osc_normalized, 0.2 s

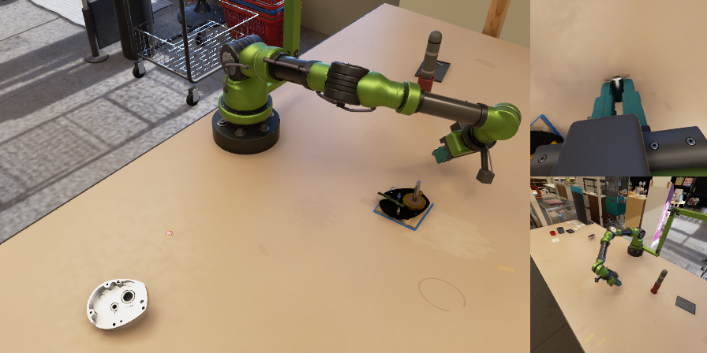R 441 188 46, -50 28 -82, 49 87 0, 14. Camera 749 -820 841, -48 57 -66, 77 64 0

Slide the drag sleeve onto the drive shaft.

[0.011, -0.052, 0.130, -0.129, -0.226, -0.037, 0.99]
